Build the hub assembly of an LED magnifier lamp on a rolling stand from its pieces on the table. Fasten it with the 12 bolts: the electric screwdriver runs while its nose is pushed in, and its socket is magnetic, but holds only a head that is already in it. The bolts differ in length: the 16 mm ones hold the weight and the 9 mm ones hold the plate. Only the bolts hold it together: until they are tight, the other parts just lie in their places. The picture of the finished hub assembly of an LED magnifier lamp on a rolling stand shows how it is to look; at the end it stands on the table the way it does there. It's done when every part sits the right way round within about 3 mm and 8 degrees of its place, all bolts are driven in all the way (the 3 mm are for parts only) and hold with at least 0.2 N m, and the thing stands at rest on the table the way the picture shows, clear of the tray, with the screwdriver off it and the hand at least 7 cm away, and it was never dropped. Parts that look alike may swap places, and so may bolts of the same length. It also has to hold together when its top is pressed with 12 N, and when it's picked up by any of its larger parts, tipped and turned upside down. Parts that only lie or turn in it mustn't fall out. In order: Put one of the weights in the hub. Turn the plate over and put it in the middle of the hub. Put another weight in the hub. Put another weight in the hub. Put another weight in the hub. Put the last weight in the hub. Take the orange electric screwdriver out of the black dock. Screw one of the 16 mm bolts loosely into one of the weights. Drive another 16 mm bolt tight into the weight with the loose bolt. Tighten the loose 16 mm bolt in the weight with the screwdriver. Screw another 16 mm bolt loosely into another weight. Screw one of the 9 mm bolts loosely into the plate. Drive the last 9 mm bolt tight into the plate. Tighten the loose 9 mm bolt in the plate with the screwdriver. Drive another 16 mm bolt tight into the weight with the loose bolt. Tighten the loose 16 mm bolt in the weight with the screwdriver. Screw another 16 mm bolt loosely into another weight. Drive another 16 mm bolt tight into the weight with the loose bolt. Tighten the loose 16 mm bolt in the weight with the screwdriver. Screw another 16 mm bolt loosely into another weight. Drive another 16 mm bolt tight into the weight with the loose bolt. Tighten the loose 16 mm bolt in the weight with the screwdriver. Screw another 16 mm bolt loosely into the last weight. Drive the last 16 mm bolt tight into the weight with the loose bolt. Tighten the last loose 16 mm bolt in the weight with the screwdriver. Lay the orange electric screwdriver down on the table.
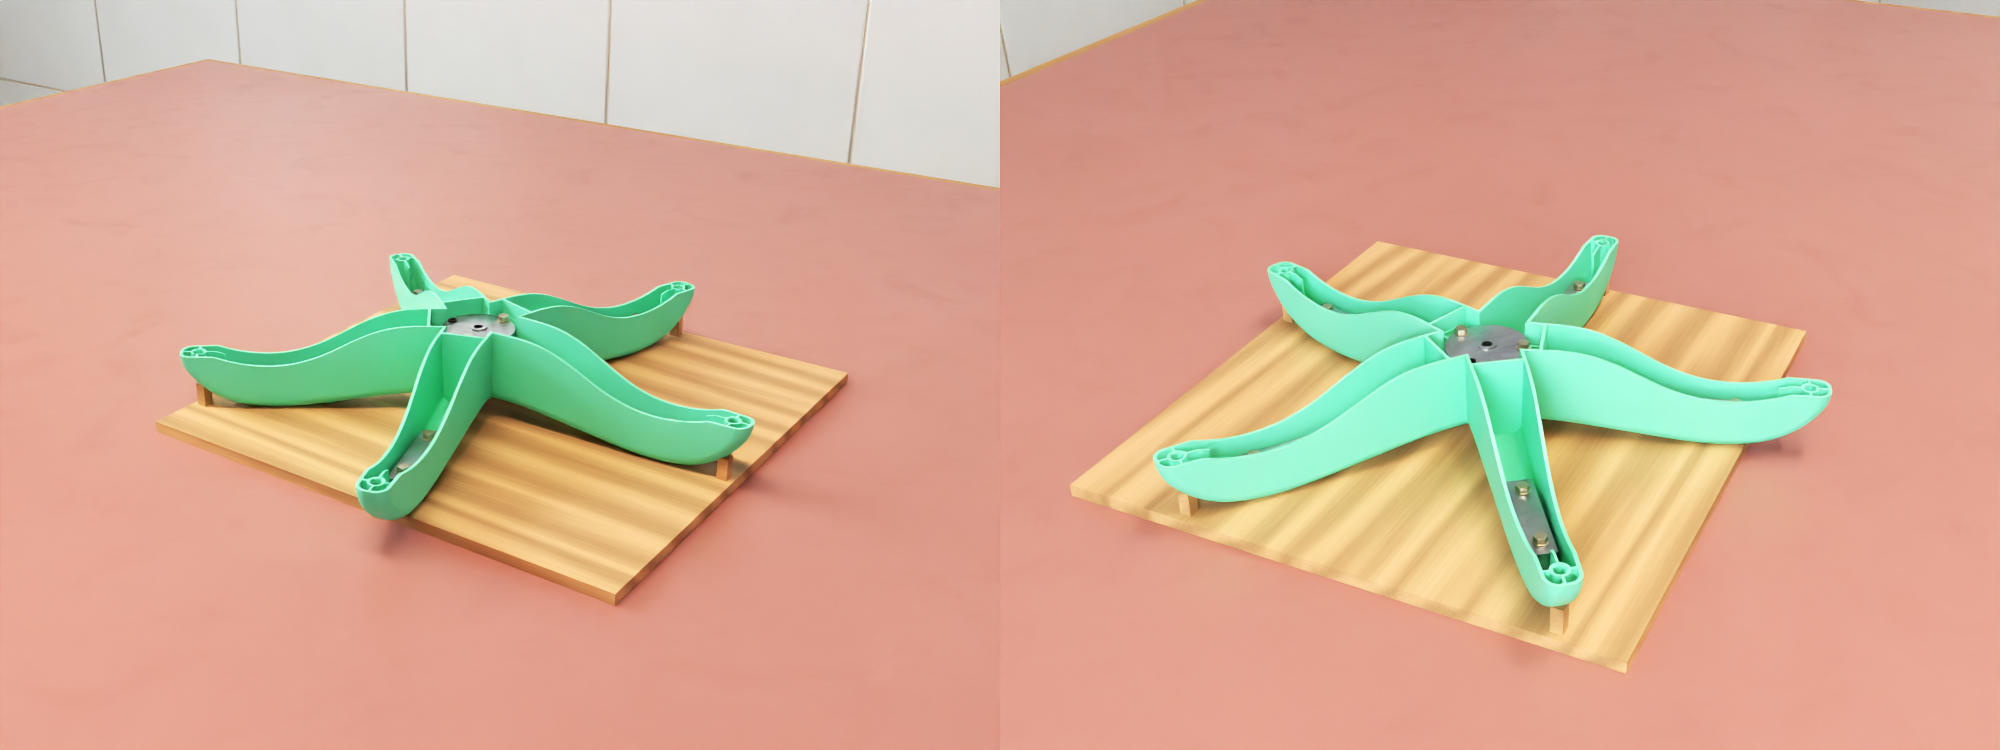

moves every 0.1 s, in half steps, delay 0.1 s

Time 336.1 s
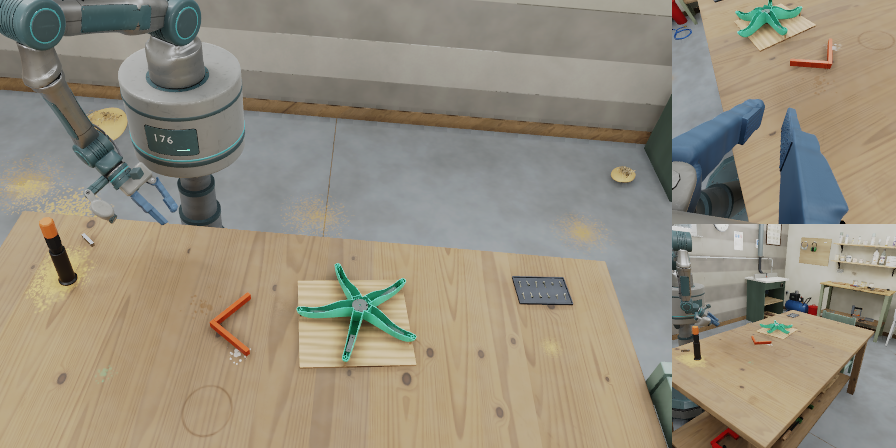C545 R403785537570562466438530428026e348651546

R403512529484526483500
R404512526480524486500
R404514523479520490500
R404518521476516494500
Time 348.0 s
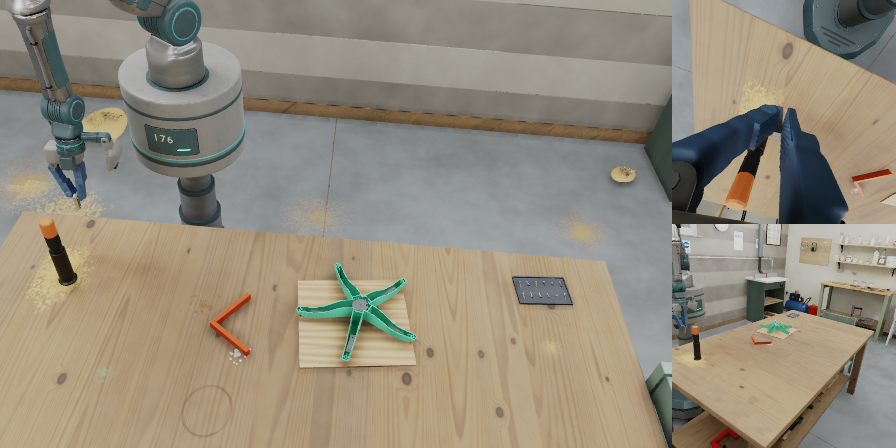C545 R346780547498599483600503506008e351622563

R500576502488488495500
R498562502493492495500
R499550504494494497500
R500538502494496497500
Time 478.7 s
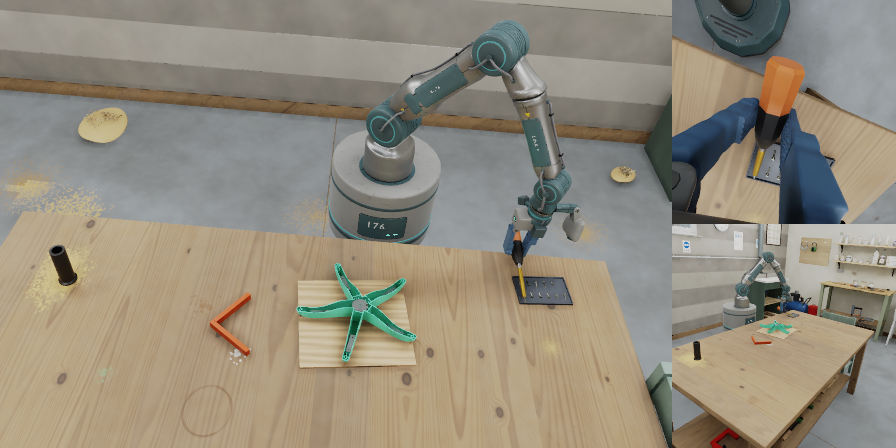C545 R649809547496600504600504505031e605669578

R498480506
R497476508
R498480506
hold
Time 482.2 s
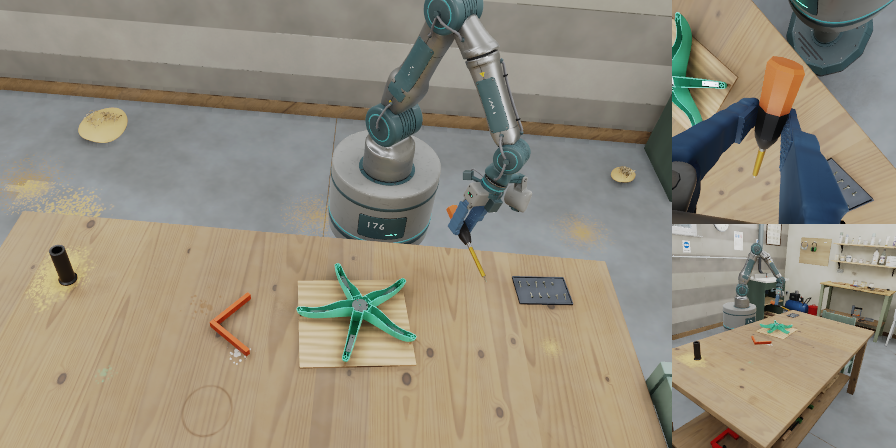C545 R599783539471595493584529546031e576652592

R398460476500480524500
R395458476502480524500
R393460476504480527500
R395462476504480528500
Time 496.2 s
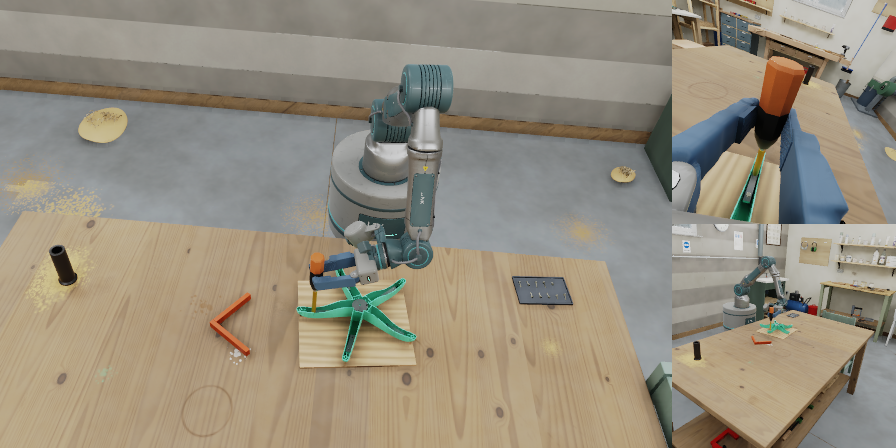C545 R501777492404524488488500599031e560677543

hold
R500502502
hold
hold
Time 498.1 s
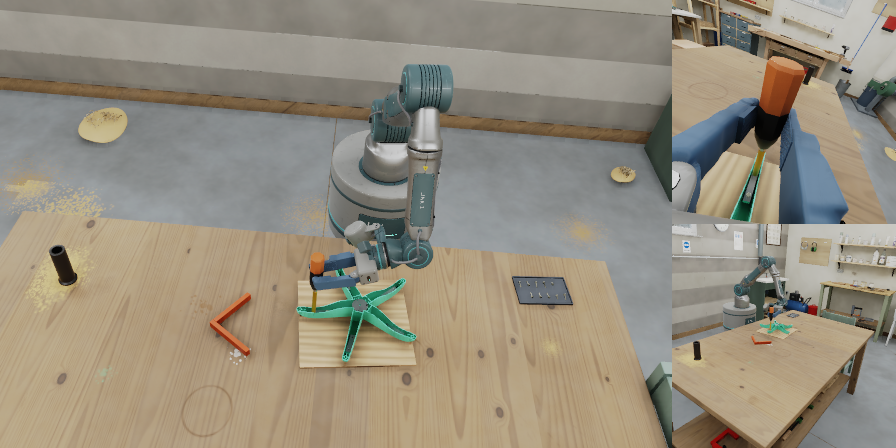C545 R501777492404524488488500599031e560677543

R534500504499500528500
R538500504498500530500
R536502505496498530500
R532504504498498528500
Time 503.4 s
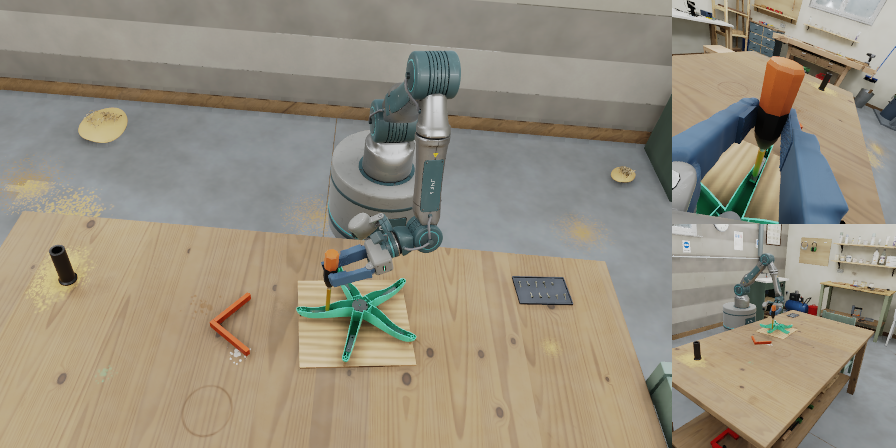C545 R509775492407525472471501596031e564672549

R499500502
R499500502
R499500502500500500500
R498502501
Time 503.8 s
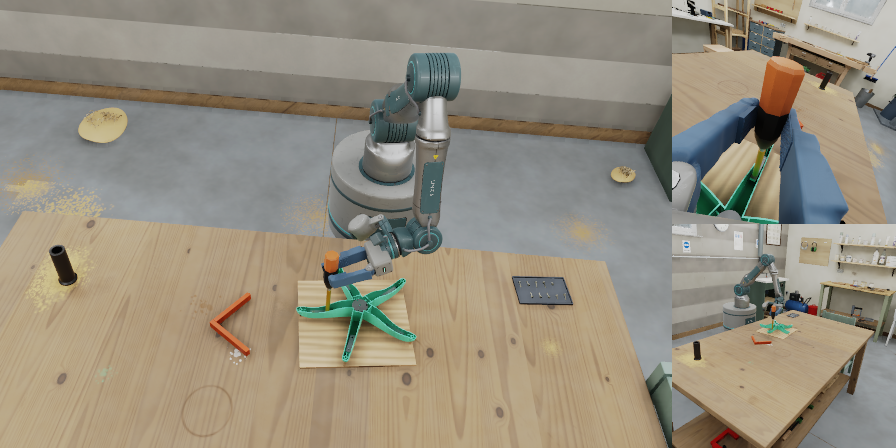C545 R509776492407525472471501596031e564673548

R498504501
hold
R499502502
R499502502
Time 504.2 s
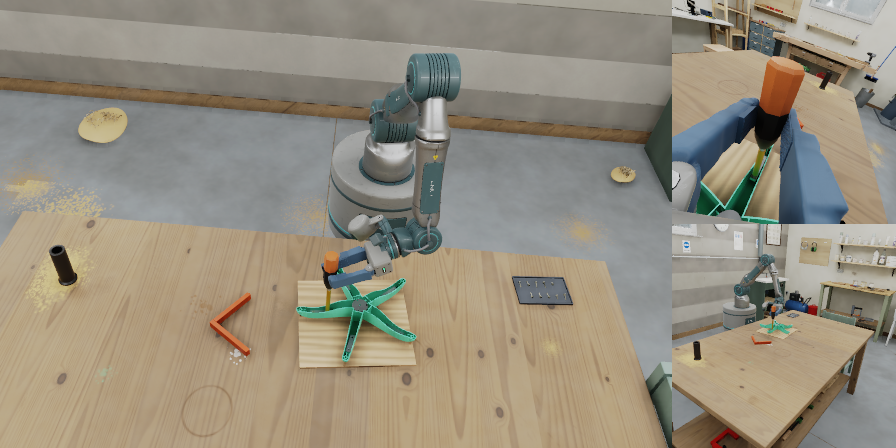C545 R509776492407525472471501596031e564673548

R499504502
hold
hold
R499502502
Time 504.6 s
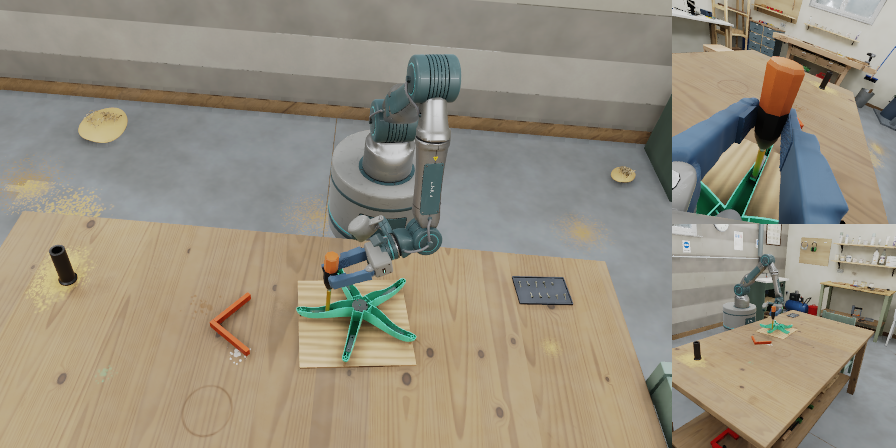C545 R509777492407525472471501596031e564673548

hold
R498504501
hold
hold
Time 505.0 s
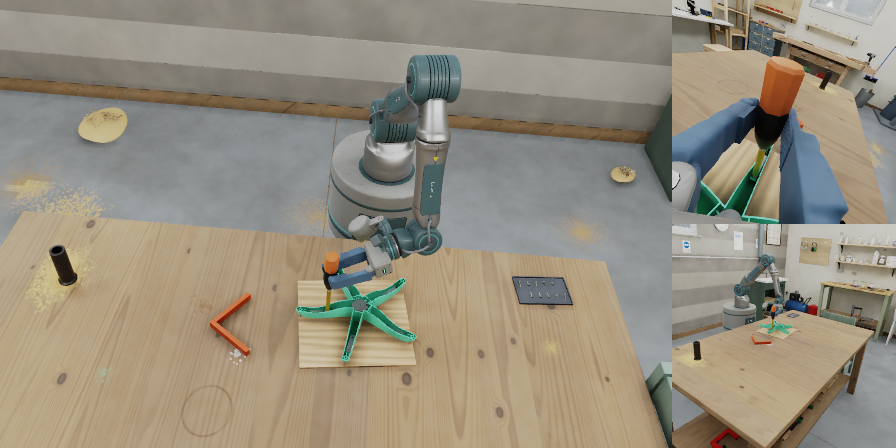C545 R509777492407525472471501596031e564674548

hold
hold
hold
hold
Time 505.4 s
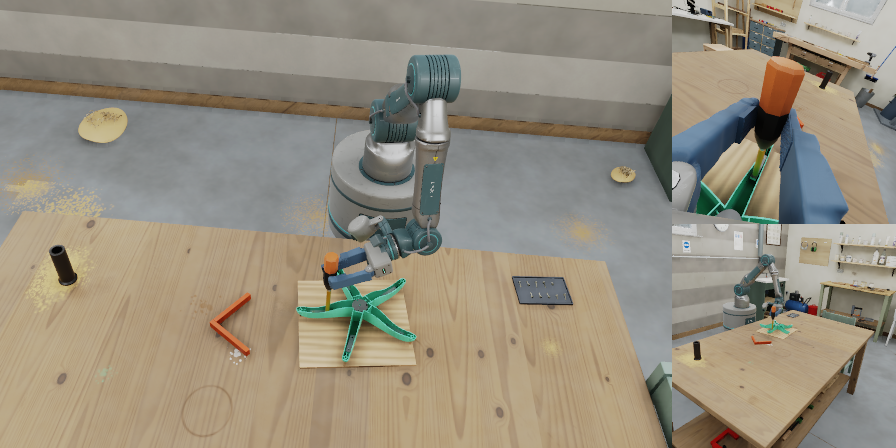C545 R509777492408525472471501596031e564674548

hold
R499504504
hold
hold
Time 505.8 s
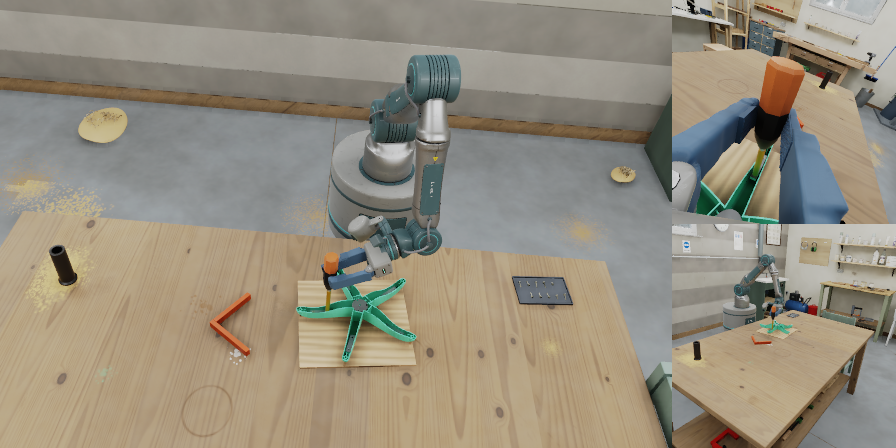C545 R509777492407525472471501596031e564674547

hold
hold
hold
hold
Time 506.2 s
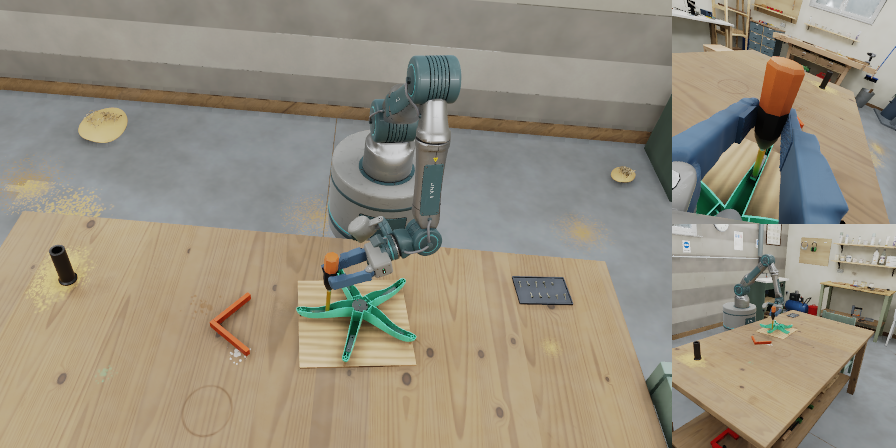C545 R509777492407525472471501596031e564674547

hold
R498502501
hold
hold
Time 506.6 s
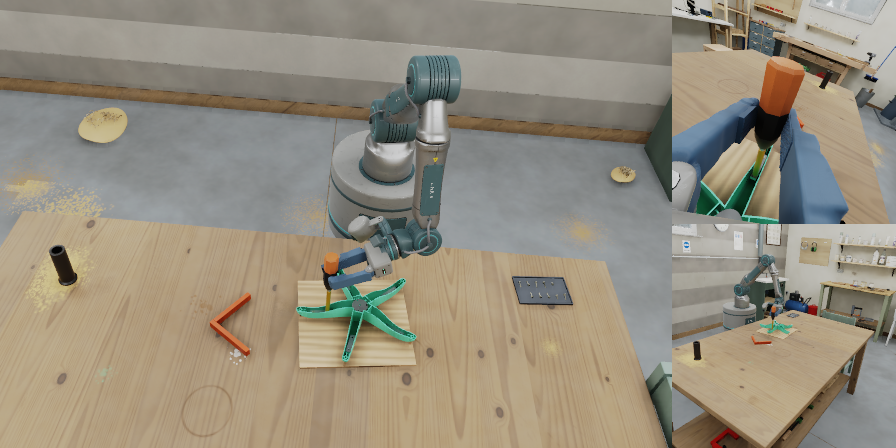C545 R509777492407525472471501596031e564674547

R499504504
hold
hold
hold
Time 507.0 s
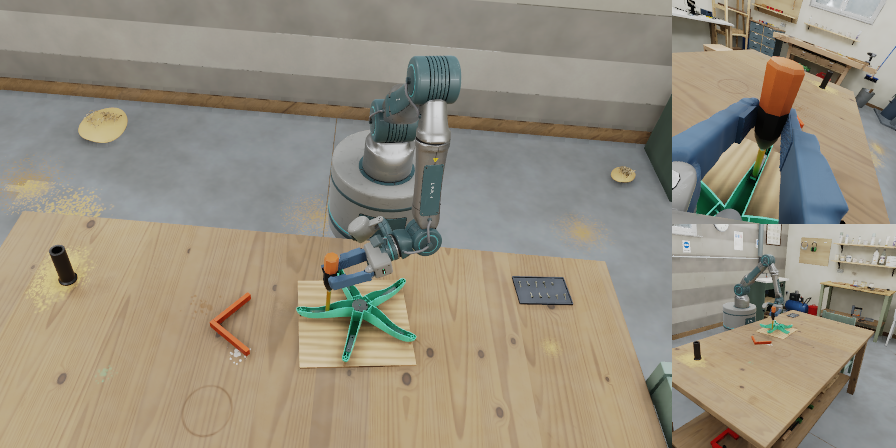C545 R509778492407525471471501596031e564674547

hold
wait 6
R497500503
R497496503
R503496503500500506500
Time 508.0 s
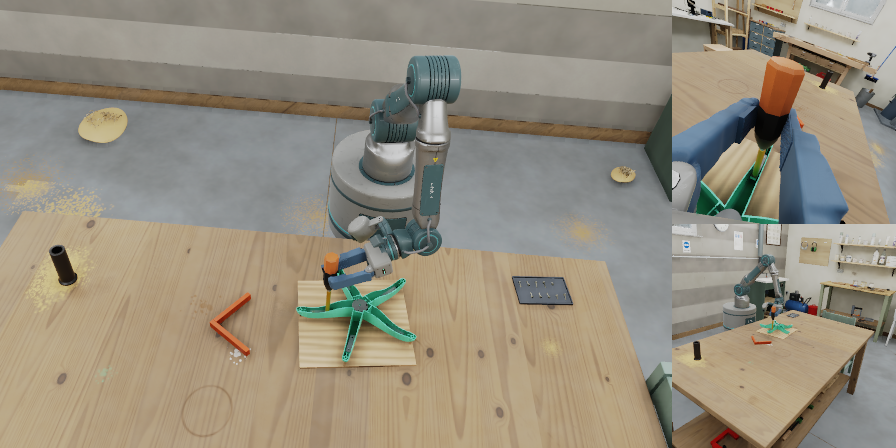C545 R509777492408525471471501596031e564674547

R515496505500500515500
R526498504499500525500
R532500504499500531500
R534500505497500533500
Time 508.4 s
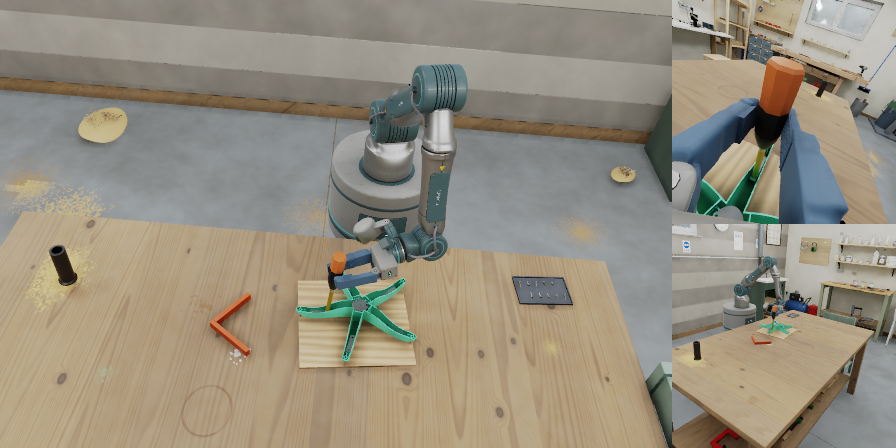C545 R513777492405514471470498596031e567677544

R533500504497500531500
R529500503497500527500
R525502503498500523500
R517500502498500517500
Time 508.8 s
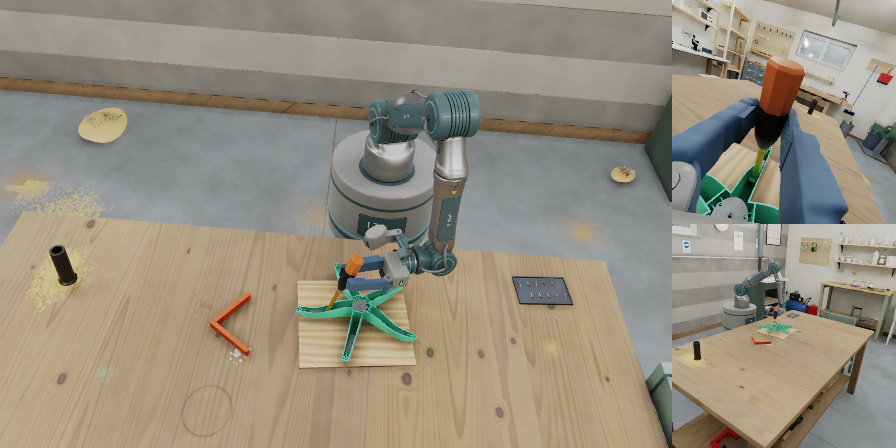C545 R520777492404493471472493596031e575689536

R508498502
R501490503
R500482503
R503472502499500502500
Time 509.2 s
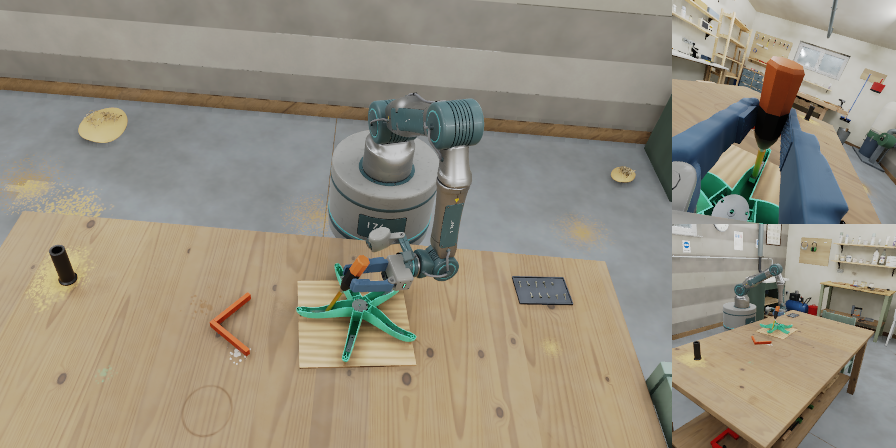C545 R522777493405488471472492596031e577692534

R506470502
R504474501
hold
hold
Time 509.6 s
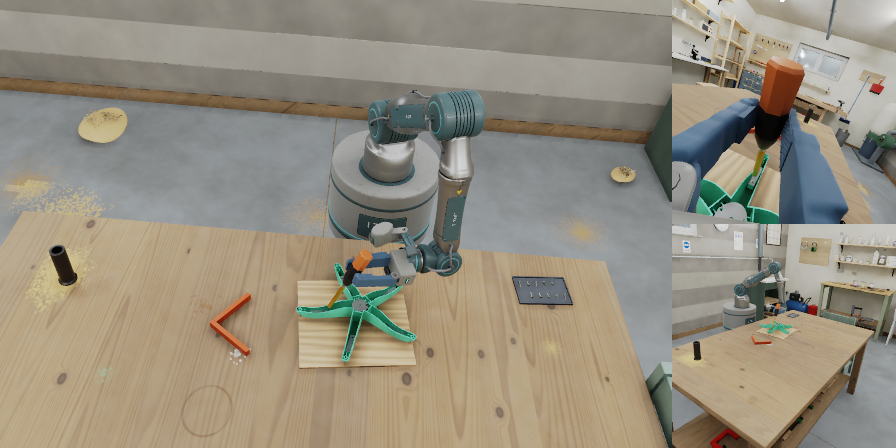C545 R523772492405488471472492596031e577689536

hold
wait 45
R500494503
R508480503
R518466503503500500500
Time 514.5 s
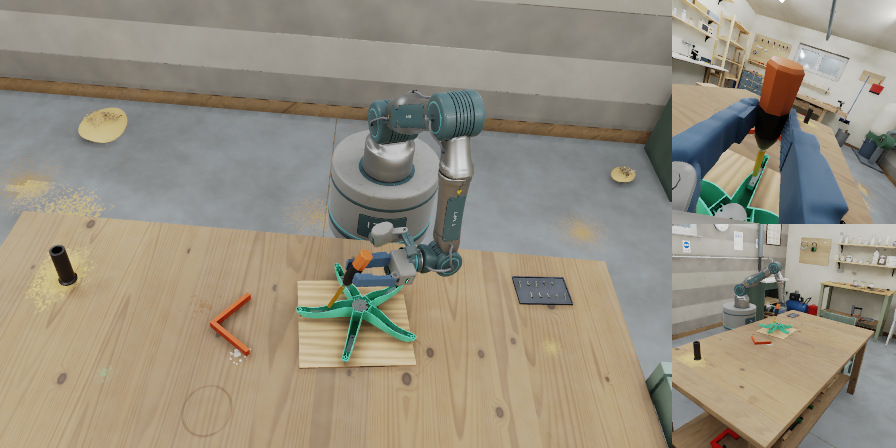C545 R523772492405488471472492596031e577688537

R535456503504502498500
R552452504507502498500
R569450503509502495500
R578450502514504493500
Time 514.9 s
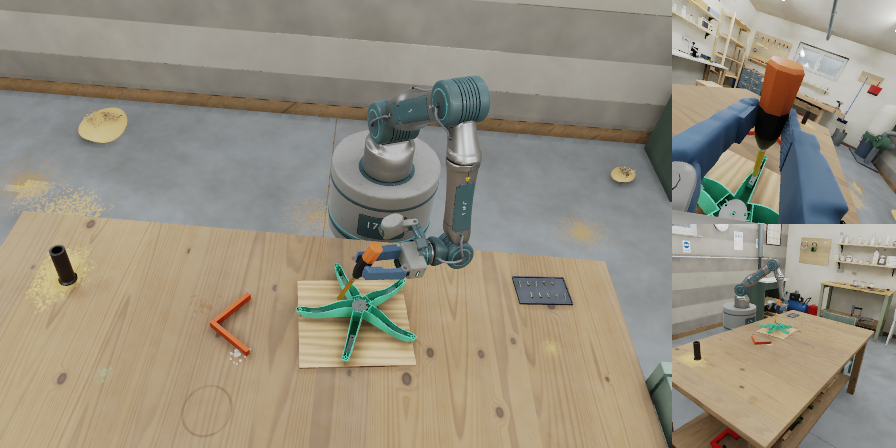C545 R530764493405490472473489596031e581682543

R585454500515504492500
R586460501518504489500
R589466497520504486500
R589472493521504482500
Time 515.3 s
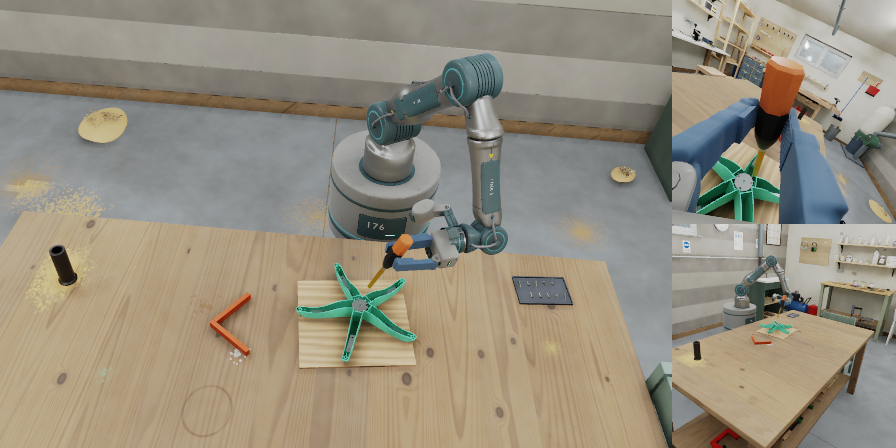C545 R547755493404499474474480594031e587675554

R588478490523504480500
R586484488524504479500
R585494487527502479500
R584502488529500478500
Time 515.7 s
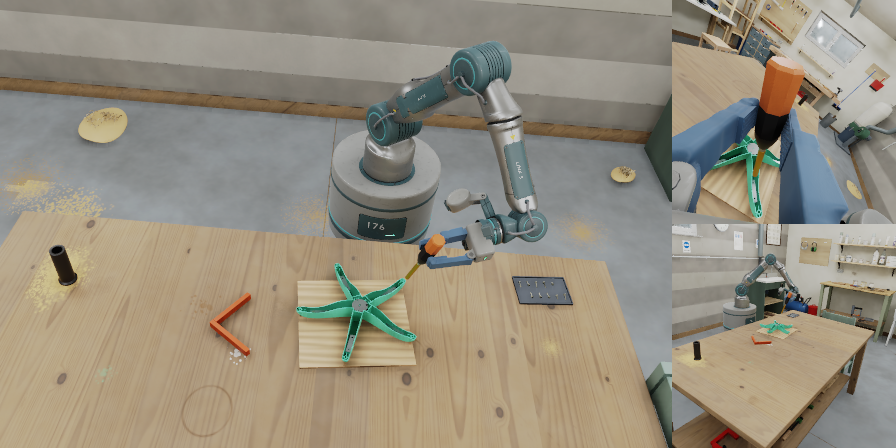C545 R566751491404516478474467591031e592672560

R579512487529498478500
R577518485529496478500
R580524483531494477500
R580528482531494478500
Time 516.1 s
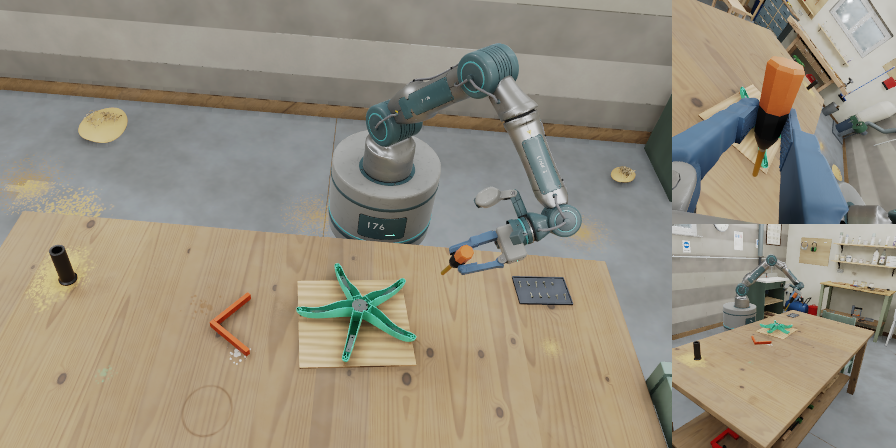C545 R584754488408535483467453582031e597674560

R581534483530492479500
R578542484530490480500
R578548485529488479500
R579552485529486478500
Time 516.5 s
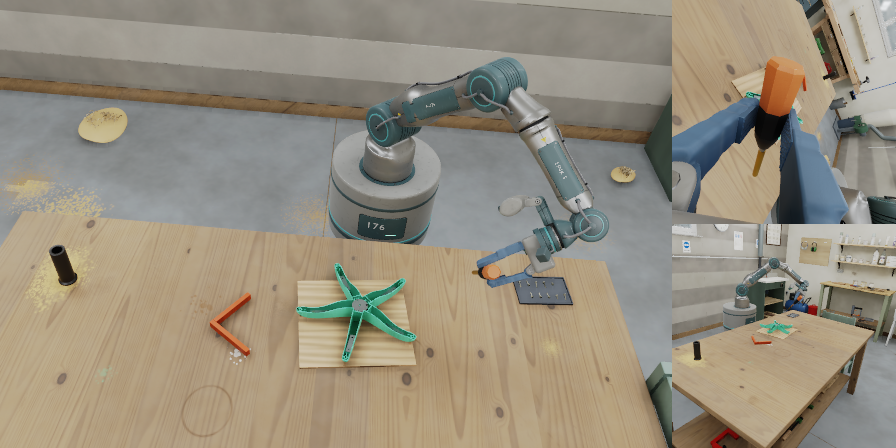C545 R599760485414549488457443570031e603681557

R582558489527484480500
R583560493528484481500
R583562496526484481500
R584562495525484480500
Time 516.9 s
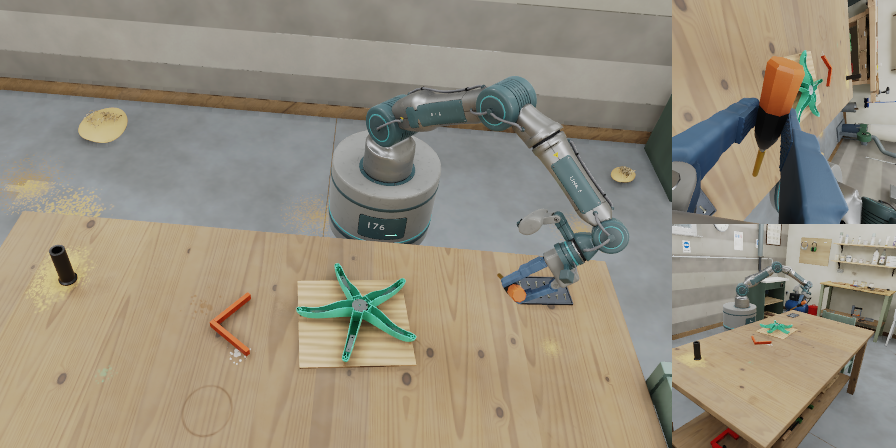C545 R618773482424565493441436549031e610691552

R585564495523482480500
R582566496522482481500
R573564499519482484500
R564560501515484484500
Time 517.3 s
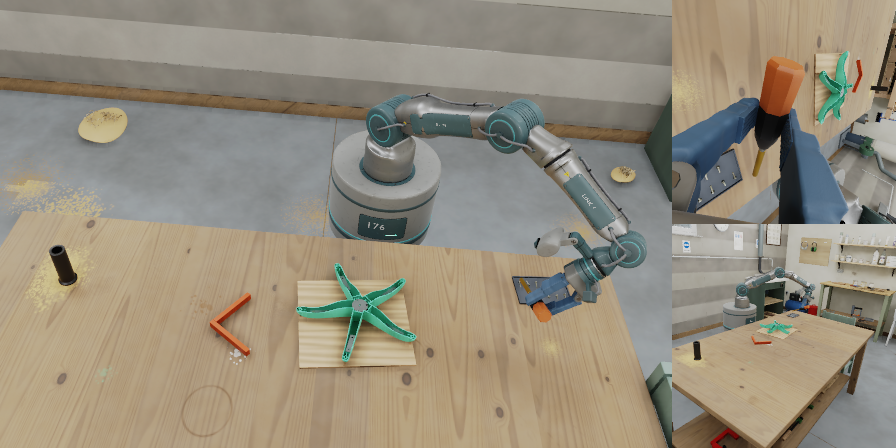C545 R636786481434575496428438530031e617704549

R551552502512488486500
R537546503507492491500
R522542503504494494500
R513534502502496495500
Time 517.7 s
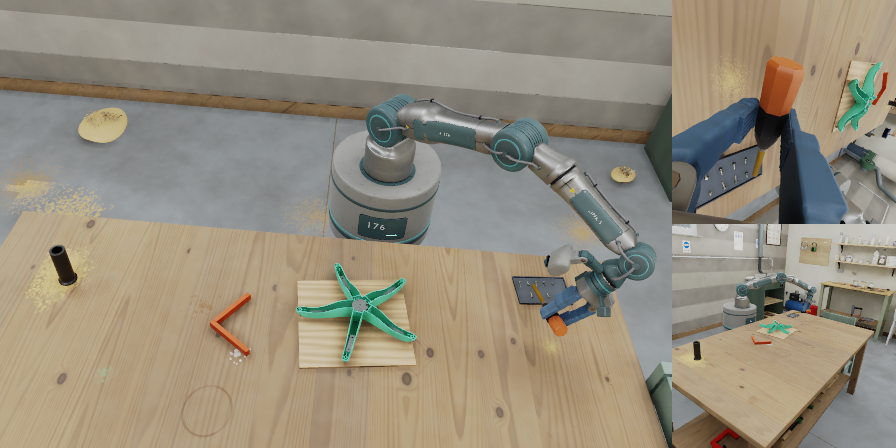C545 R647796481440580498421442518031e622715547

R505518503
hold
R499496503500500500500
hold
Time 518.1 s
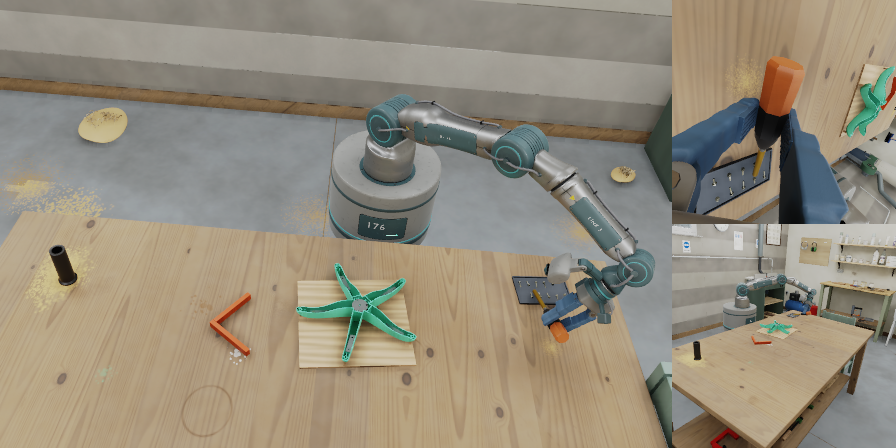C545 R650803481442582498419443515031e623718547

hold
hold
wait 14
R496494508
R494496519
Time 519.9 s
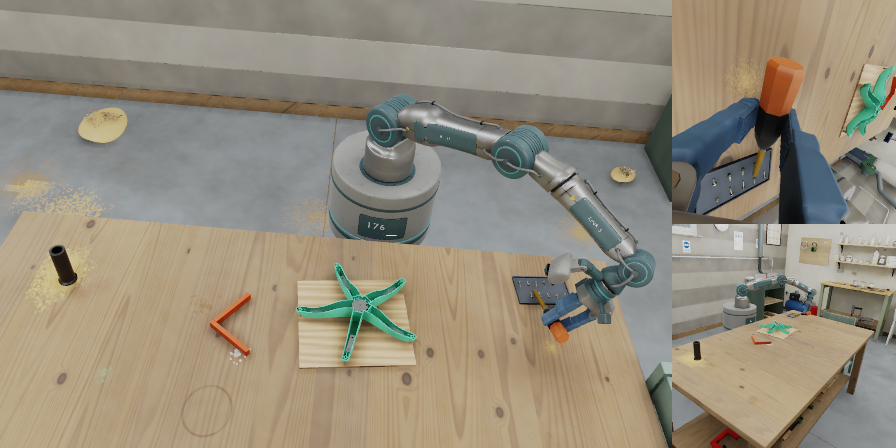C545 R650803481442581498419443515031e623719546

R492498528
R492502528
R493506523
R495506518502500499500
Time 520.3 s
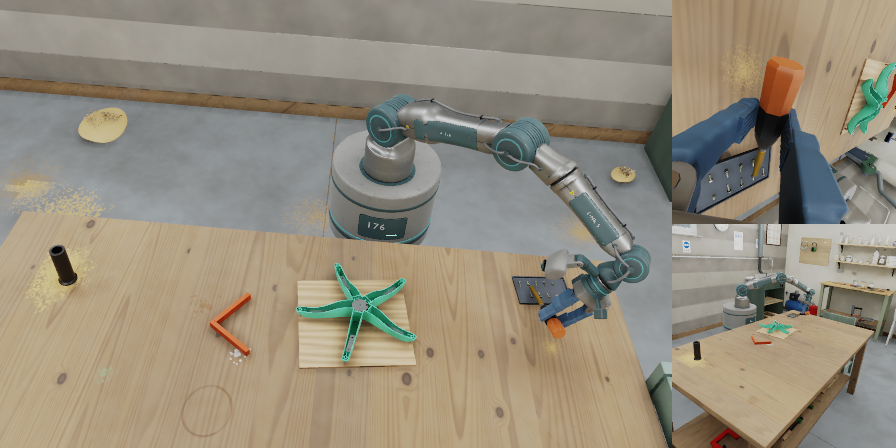C545 R649803485442581498419443515031e623714548

R498504513
R499502509
R498500507
R498498507
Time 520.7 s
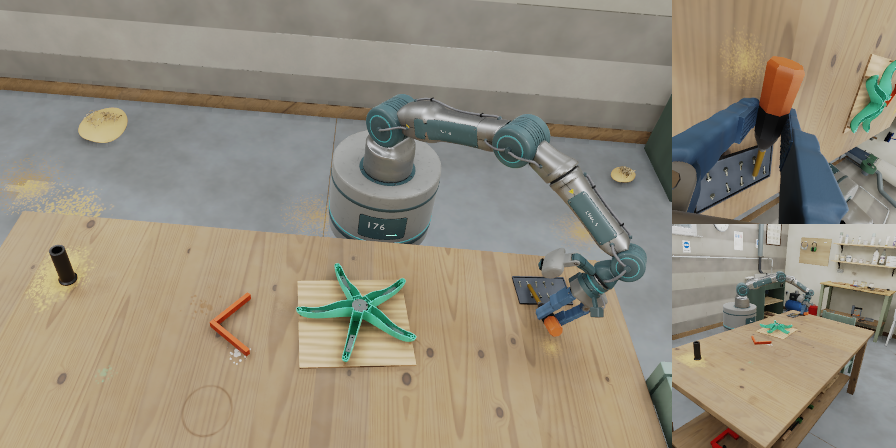C545 R648805488442581498419443515031e623713549

R499498509
R497496511
R495496512
R496494514
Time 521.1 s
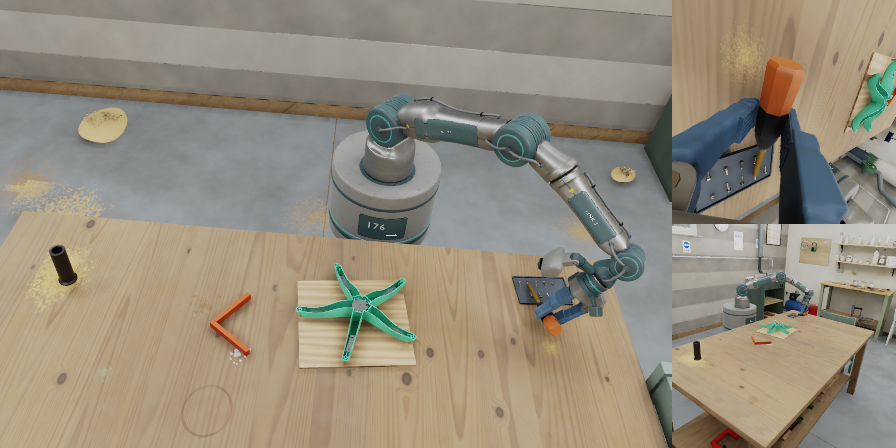C545 R648806489442581499419443515031e623712550

R498494513
R500494513
R499496509
R499496509
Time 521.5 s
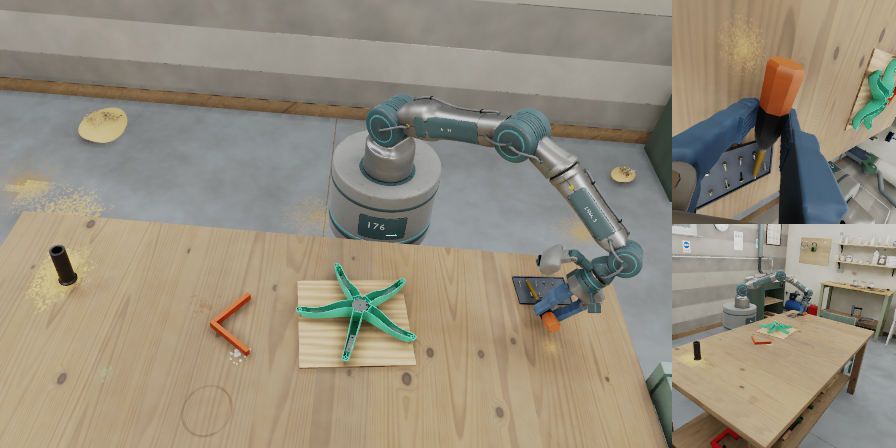C545 R648806492442581498419443515031e623710551

hold
R498496507
hold
R498494501
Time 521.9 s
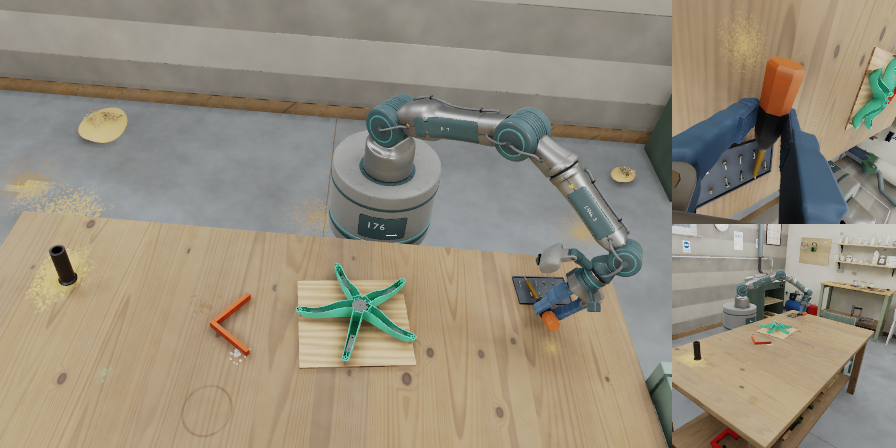C545 R648806492442581498419443515031e623709551

R497490499
R499486496
R498482494
R499476496
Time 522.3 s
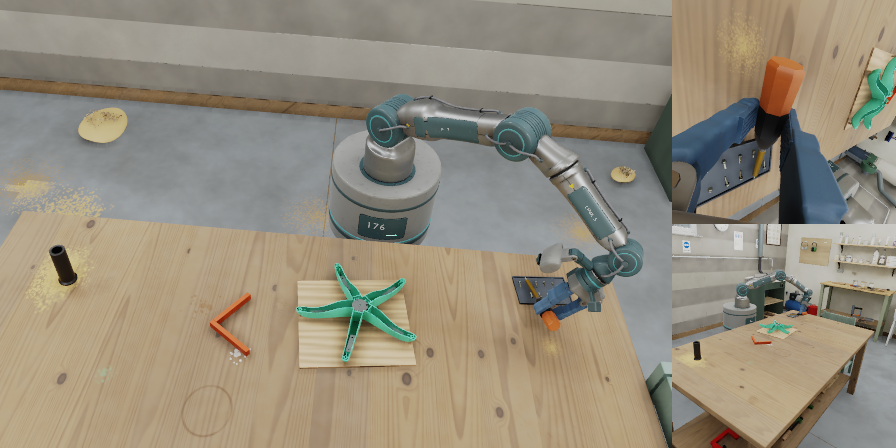C545 R648805492442581499419443515031e623709551

R499476498
R500484500
hold
hold
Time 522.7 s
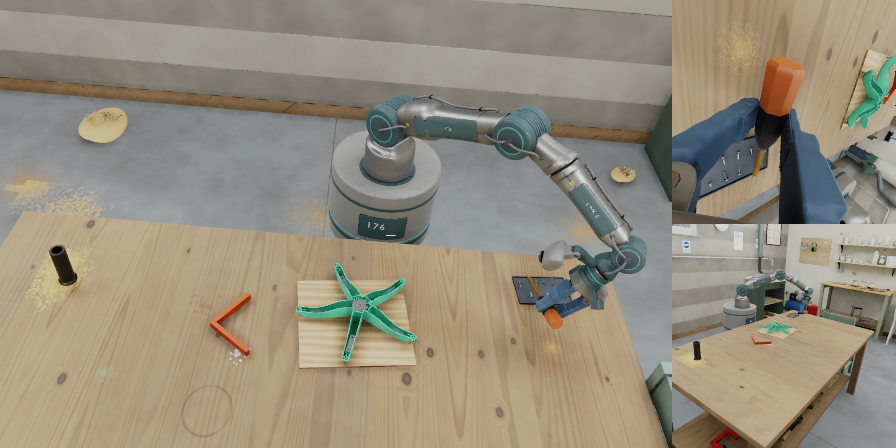C545 R648802491442582498419443515031e623708551

hold
hold
hold
hold
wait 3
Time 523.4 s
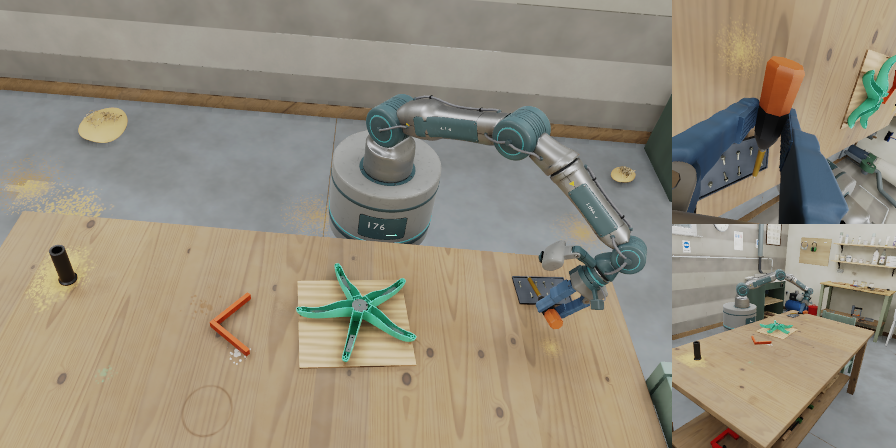C545 R648802491442581498419443515031e623709551

hold
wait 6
R496494501
R489480499498502501500
R479464494496504501500
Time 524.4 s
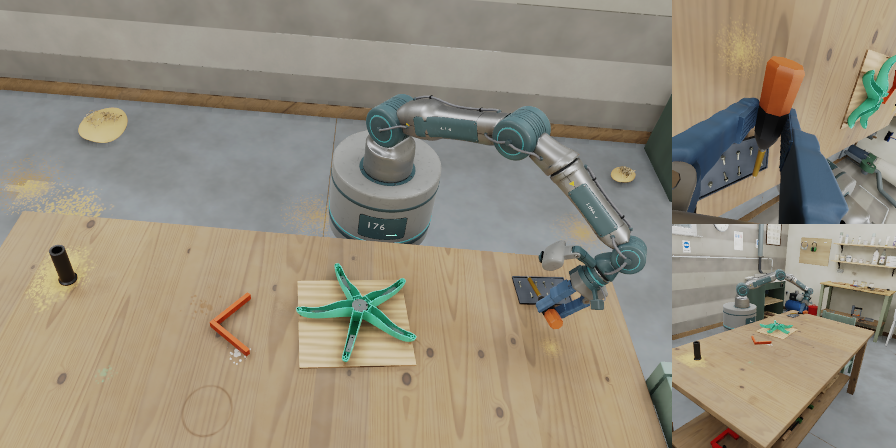C545 R648802491442581498419443515031e623708551

R461450490492510503500
R440446486489514506500
R425444487486518509500
R418444488484520513500
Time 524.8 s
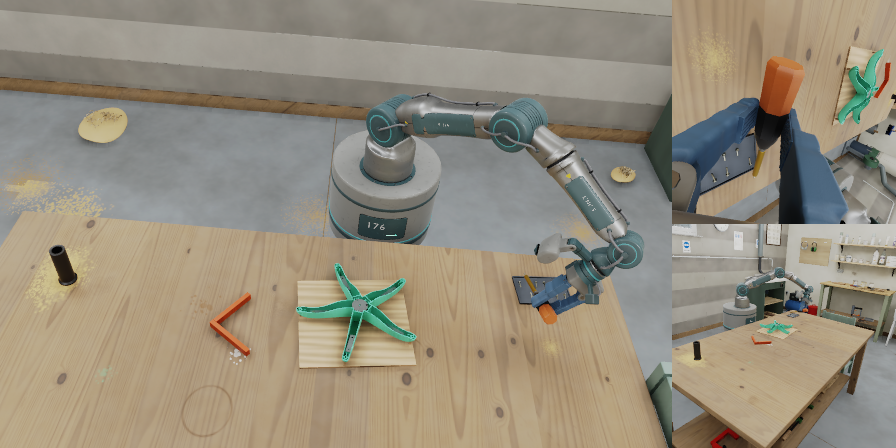C545 R640794488440580498422442523031e618702551

R414444487481520512500
R412444487482520513500
R409444489480522513500
R405446492479522512500
